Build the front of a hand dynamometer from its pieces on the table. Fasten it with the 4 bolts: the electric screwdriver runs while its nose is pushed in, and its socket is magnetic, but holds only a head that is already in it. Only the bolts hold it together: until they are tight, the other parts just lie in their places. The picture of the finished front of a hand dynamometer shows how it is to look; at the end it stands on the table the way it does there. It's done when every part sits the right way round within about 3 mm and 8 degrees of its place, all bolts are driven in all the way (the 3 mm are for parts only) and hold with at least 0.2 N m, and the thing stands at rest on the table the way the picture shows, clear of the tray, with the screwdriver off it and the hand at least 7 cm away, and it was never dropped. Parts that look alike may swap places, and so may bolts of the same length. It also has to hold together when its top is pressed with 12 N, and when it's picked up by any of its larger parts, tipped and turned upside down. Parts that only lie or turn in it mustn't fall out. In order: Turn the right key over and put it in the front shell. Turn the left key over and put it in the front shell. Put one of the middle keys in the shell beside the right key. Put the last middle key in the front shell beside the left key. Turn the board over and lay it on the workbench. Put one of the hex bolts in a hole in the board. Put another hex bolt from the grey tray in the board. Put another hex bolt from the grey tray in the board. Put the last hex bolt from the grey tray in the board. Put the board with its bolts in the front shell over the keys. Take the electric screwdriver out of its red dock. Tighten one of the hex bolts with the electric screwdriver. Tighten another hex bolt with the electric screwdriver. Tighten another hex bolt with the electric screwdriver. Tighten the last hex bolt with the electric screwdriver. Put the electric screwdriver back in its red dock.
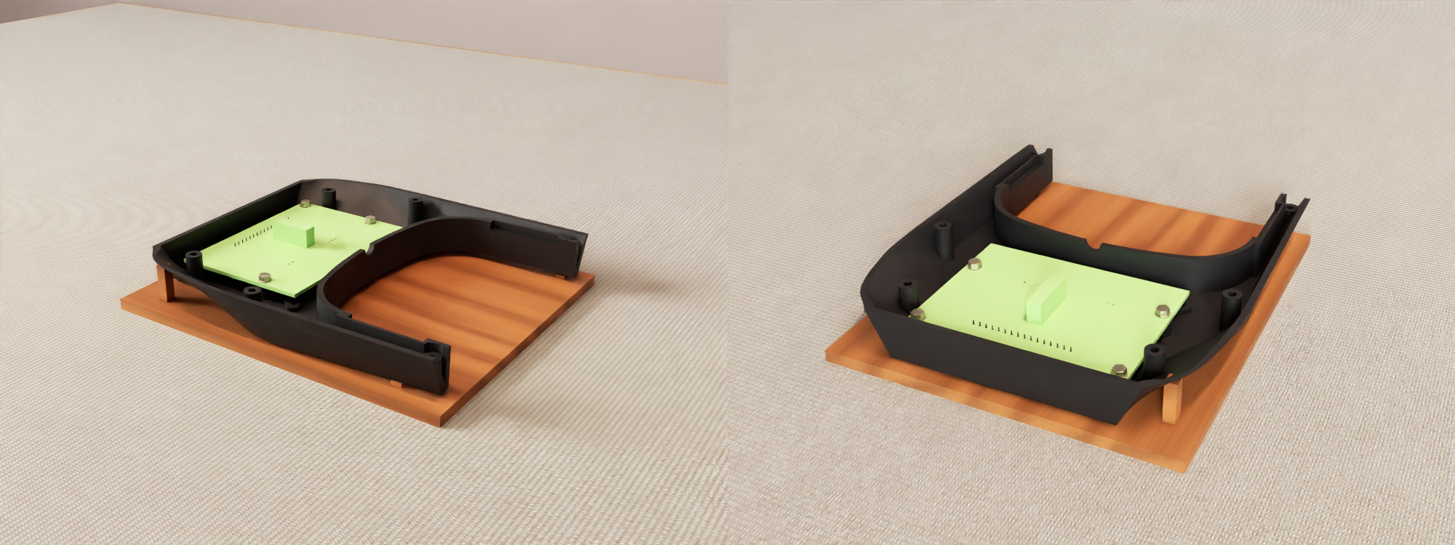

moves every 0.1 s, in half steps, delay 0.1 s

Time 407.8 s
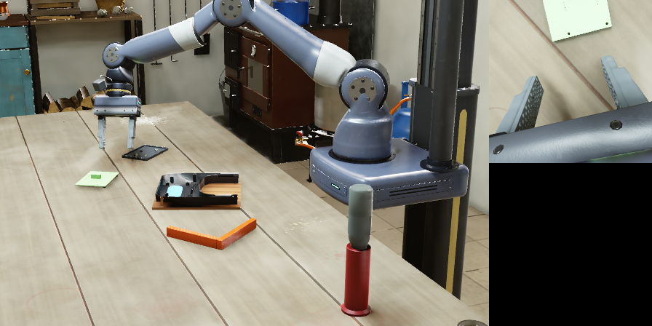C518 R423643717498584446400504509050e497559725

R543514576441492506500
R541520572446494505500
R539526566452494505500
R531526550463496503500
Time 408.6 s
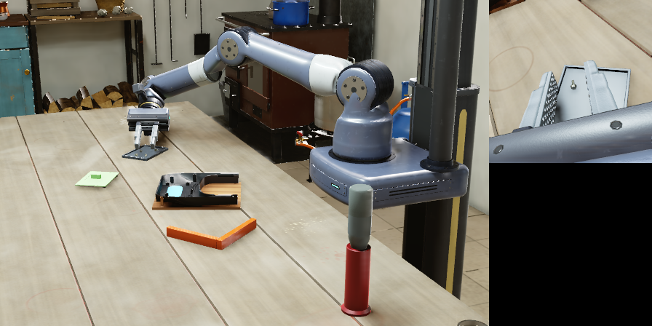C518 R435650738499545411400501502031e499586748

R501500498
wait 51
R501498498500500500481
R501500498
R502502497
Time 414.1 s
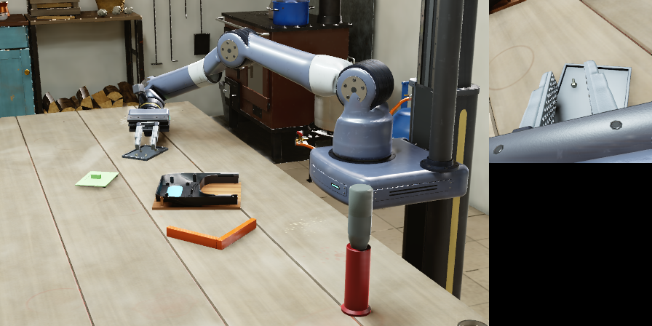C518 R435651738499545411400501502031e499586748

R504506495
R504508495500498500500
R502510494
R501510496
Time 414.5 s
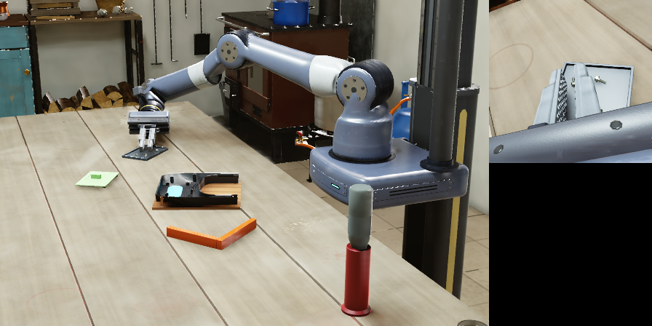C518 R435653737500545411400501501012e498588748

R501508496
R502504497
R502504497
R502502497
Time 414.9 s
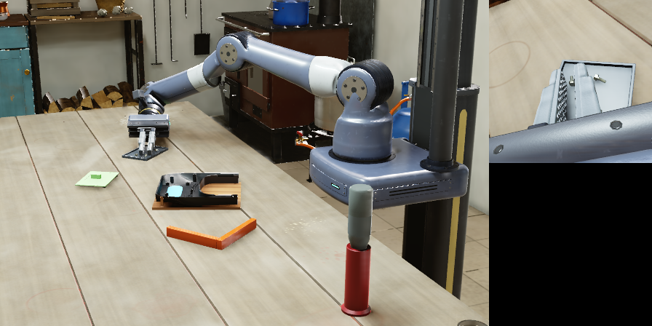C518 R435654737500545411400501501012e498588748

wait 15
R501500498
hold
R501502498
hold
hold
hold
hold
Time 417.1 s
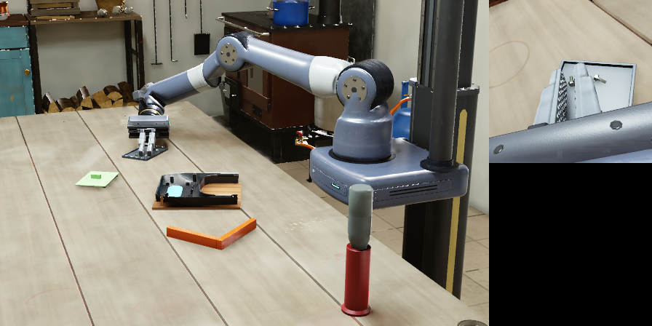C518 R435654736500545411400501501012e498589748

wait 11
R501502498500500500497
hold
hold
R503502500503500500497
hold
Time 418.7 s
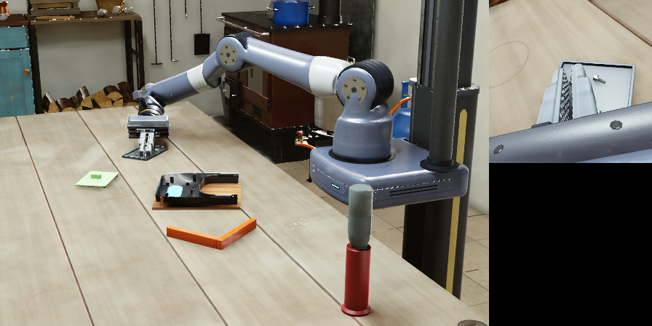C518 R435654736499545411400500501006e498588748

hold
R503502500500500500506
hold
hold
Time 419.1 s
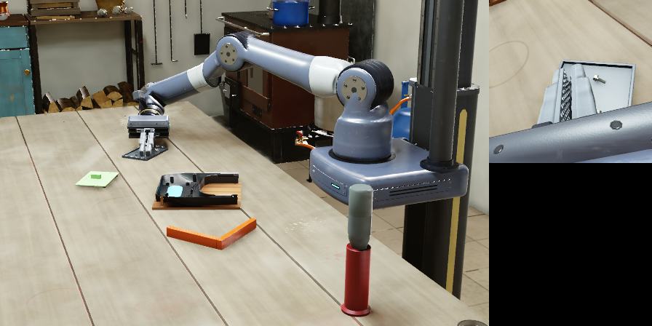C518 R435654736499545411400500501006e498588748

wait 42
R502498497
R502494497
R499486492508498503500
R496478485515496506500
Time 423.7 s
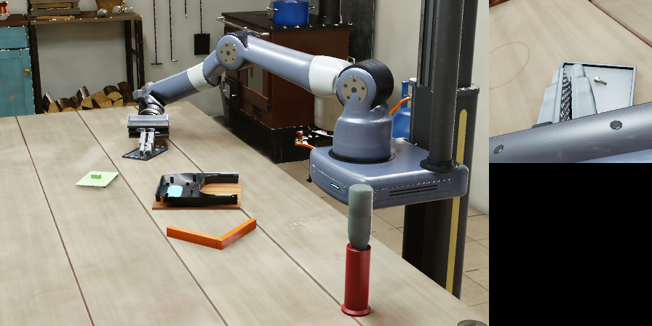C518 R435653736499547412400500500006e498586747

R491472471526494512500
R487468461537490517500
R481472451545486520500
R477480446551484522500
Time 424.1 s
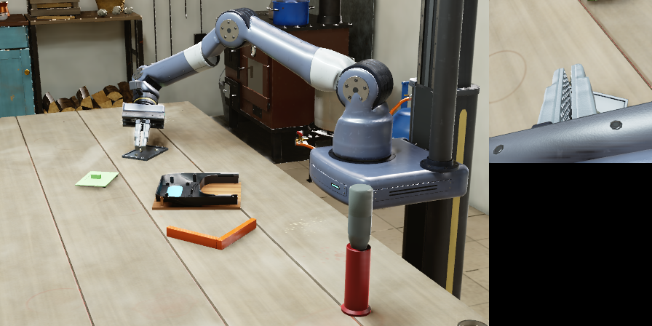C518 R431648728499568426401489492006e498567737

R476490445553482522500
R473492443555480520500
R474496444555480516500
R477500443554480515500
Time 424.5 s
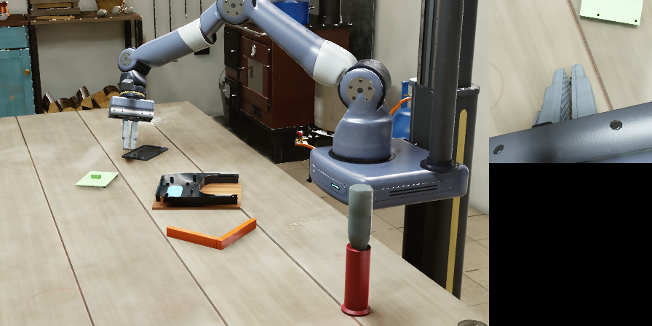C518 R425646714495593463407483469006e500552719

R478506442555478513500
R480512446555476510500
R481516451551478508500
R481520461544482505500
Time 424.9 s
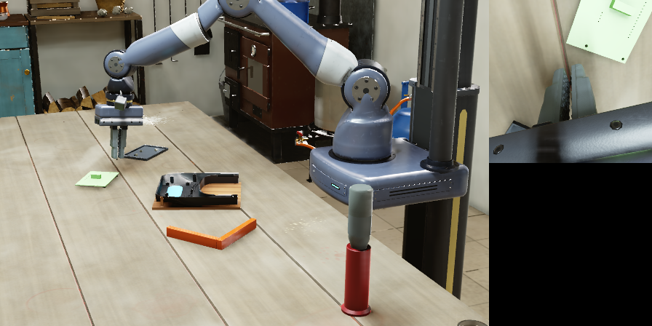C518 R420649703492600501415493448006e499549702

R485520469534486505500
R493516480522490504500
R497506488512494501500
hold
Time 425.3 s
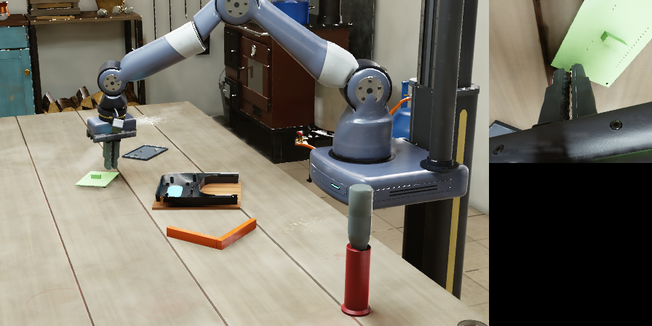C518 R418652698490598514418500442006e497552694

hold
hold
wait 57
R503500500
R503502500498500499500
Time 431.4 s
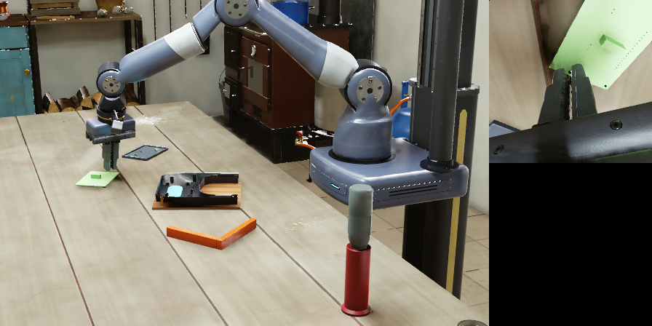C518 R418652698490599514418500442006e497552694

R502504501
R502504501498500499500
R503502500498500499500
hold
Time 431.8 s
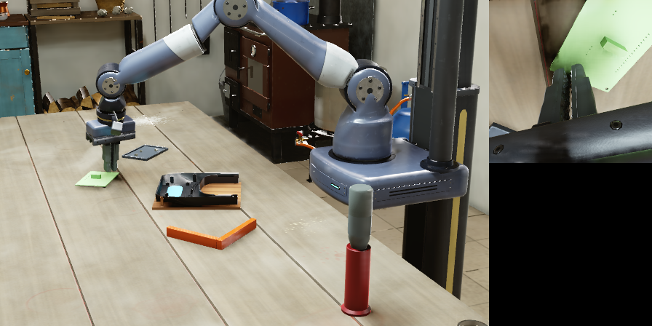C518 R418654698491599513418500442006e496553695

R503500500498500499500
hold
hold
R502500501
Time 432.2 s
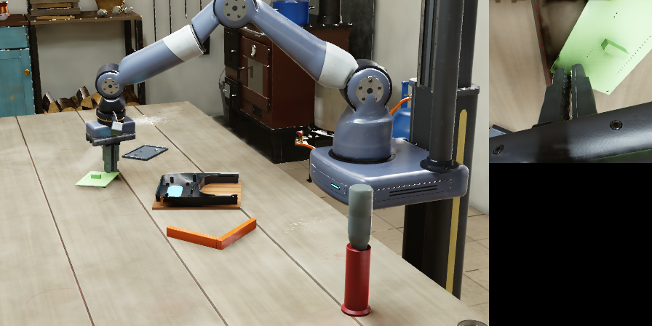C518 R418654698492599512418501442006e496553695

hold
R502502501
hold
hold
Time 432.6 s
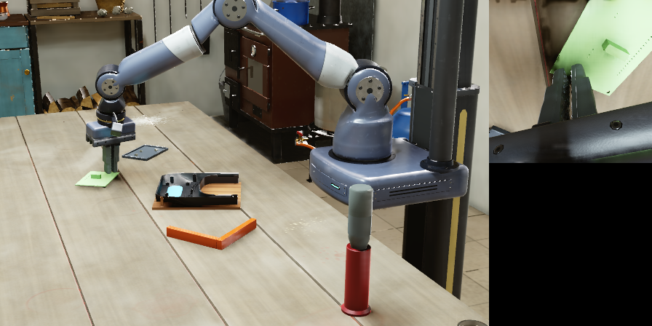C518 R418655698492599512418501442006e496554695

R502500501
hold
R503500500
hold
hold
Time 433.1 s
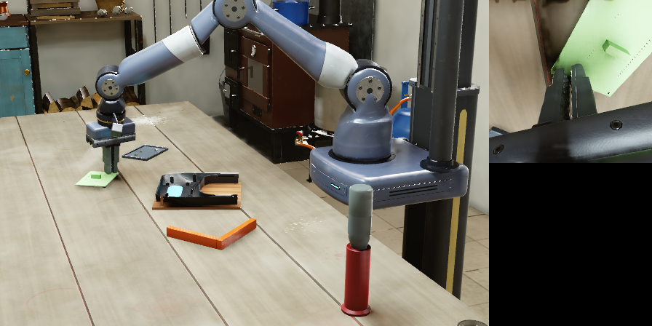C518 R419655698492599512418501442006e496554695

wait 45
R502498501499500502514
hold
hold
hold
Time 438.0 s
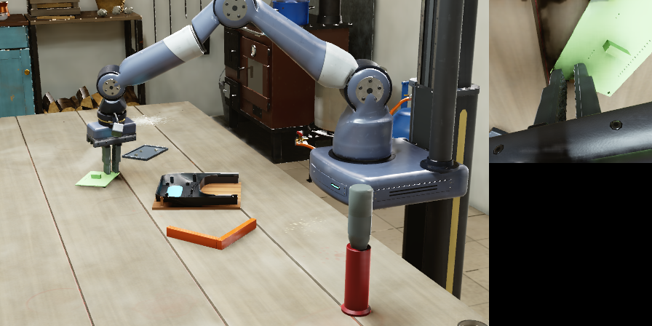C518 R419655698491599512418500442020e496553695

hold
hold
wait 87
R502494501
R502488501
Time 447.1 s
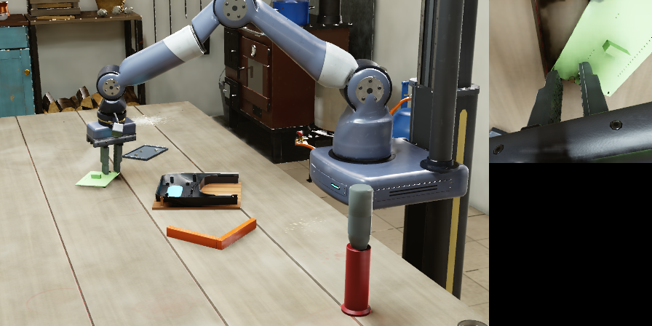C518 R419654698491599512418500442020e496553695

R502476504501498498500
R502468507505492496500
R504464515510482493500
R508466523514470488500
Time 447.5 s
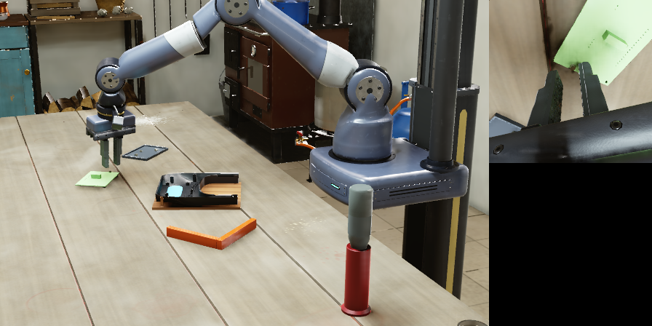C518 R419648701494598517425506435020e498551695

R511470533519460481500
R510474540524452478510
R511480543524448473500
R513488547524448471500
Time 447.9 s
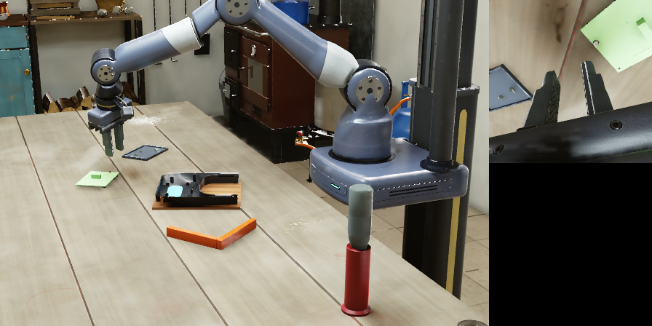C518 R421643709503595532456530415030e497552695

R513494547521450468500
R513496544520450465500
R513500544519450464500
R513502544518452461500
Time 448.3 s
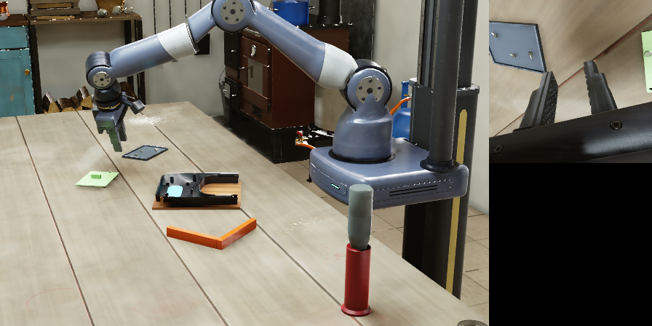C518 R423643719511587548500548412030e494556695

R513502544518454459500
R513502544516454457500
R511500545515456456500
R513500544514458453500
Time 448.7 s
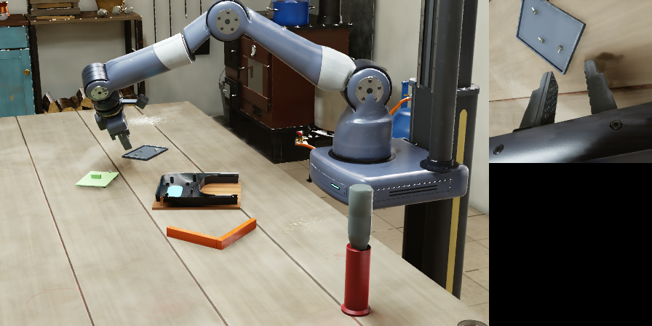C518 R426643729519575563545550426030e491562695

R514504542514462451500
R514508545512462449500
R514514545511464448500
R514518545510466445500
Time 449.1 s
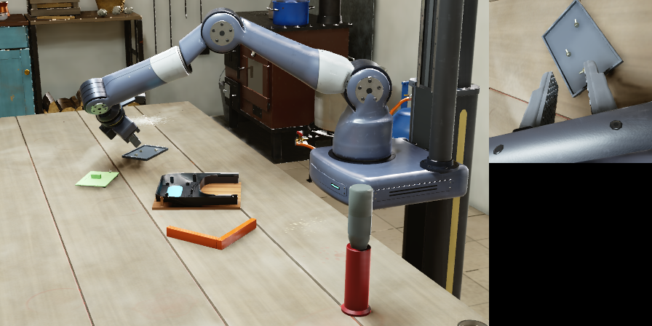C518 R428645737526562574576534445030e488569696

R511520543509470447500
R512518538508474451500
R509514529506482462500
R506510519503488475500
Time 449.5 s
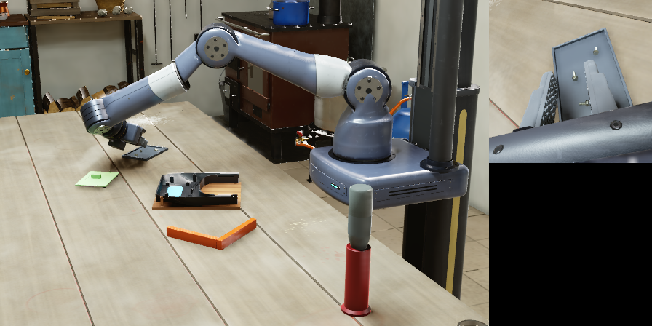C518 R430650745531548582592506462030e485578698

R503506510502494487500
R503502502501498496500
hold
hold
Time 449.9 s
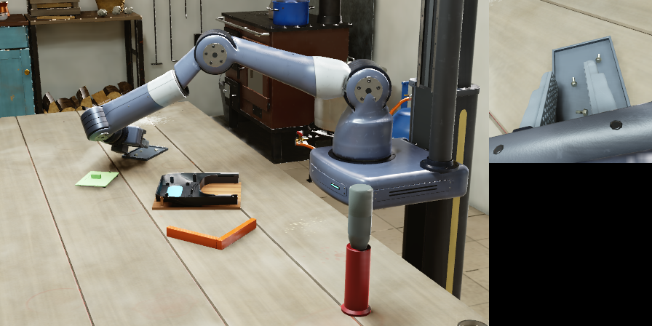C518 R431650746531546583594500465030e485580698

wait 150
R502500501500500500484
R502502501
R502504504
R502506507
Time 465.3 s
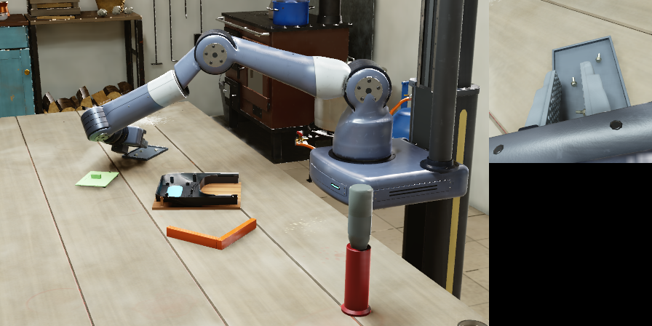C518 R431651747531546583594500465014e485580698

R504508508500498500500
R504510508
R502510507
R504508505
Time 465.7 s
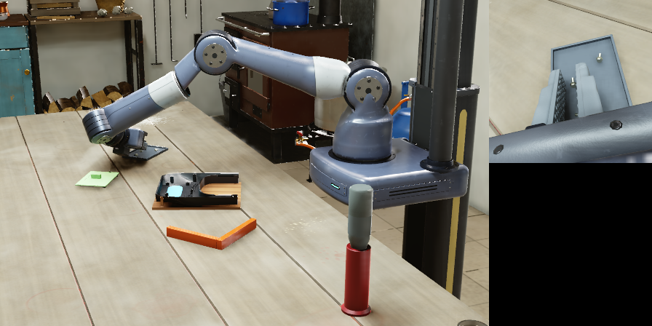C518 R431653748530546584594500466014e485581699

R503506502
R503502502
R502502501
hold
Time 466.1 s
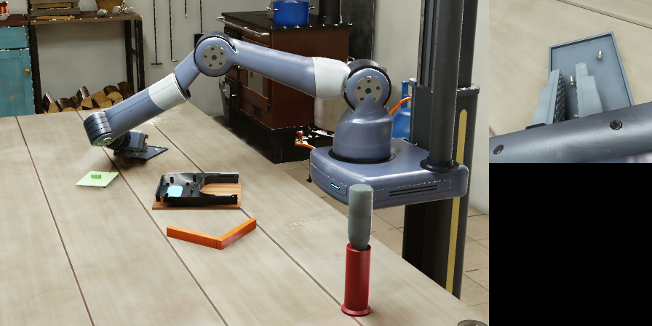C518 R431655749530546584594500466014e485582699

hold
hold
hold
hold
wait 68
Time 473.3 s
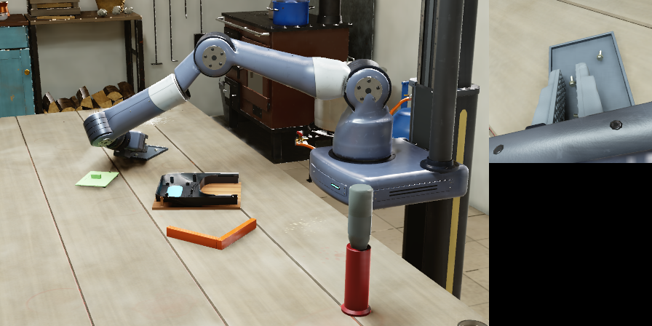C518 R431655749530545584594500466014e485582699

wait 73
R502500501499500502497
hold
R503500500500500500497
R503500500500500500497
